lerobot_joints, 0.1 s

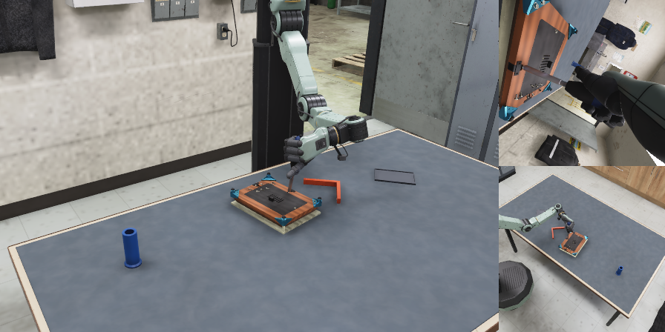R joints -15 42 61 -80 -97 -7, 704 -88 184, -46 -86 -20, 89 -46 -5, 0, tips 79 115 94, 28 40 92, 7 36 75, -15 36 68. Torso joints 537. Base. Camera 2132 -265 836, -90 5 -44, 5 100 1
{"j1.pos": -14.7, "j2.pos": 42.0, "j3.pos": 61.2, "j4.pos": -80.3, "j5.pos": -97.3, "j6.pos": -7.3, "grip.pos": 0, "thumb_x.pos": 79.3, "thumb_y.pos": 115.5, "thumb_z.pos": 94.1, "index_x.pos": 27.9, "index_y.pos": 40.4, "index_z.pos": 92.4, "middle_x.pos": 7.2, "middle_y.pos": 36.3, "middle_z.pos": 74.6, "ring_x.pos": -15.0, "ring_y.pos": 36.3, "ring_z.pos": 68.0, "t1.pos": 536.6, "forward.pos": 0.0, "left.pos": 0.0, "turn_left.pos": 0.0}

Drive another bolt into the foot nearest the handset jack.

{"j1.pos": -14.7, "j2.pos": 41.7, "j3.pos": 61.5, "j4.pos": -80.0, "j5.pos": -97.3, "j6.pos": -7.1, "grip.pos": 0, "thumb_x.pos": 79.0, "thumb_y.pos": 114.5, "thumb_z.pos": 95.8, "index_x.pos": 28.6, "index_y.pos": 42.0, "index_z.pos": 83.0, "middle_x.pos": 6.9, "middle_y.pos": 40.6, "middle_z.pos": 69.3, "ring_x.pos": -15.7, "ring_y.pos": 40.3, "ring_z.pos": 63.1, "t1.pos": 536.7, "forward.pos": -0.2, "left.pos": 0.0, "turn_left.pos": 0.0}
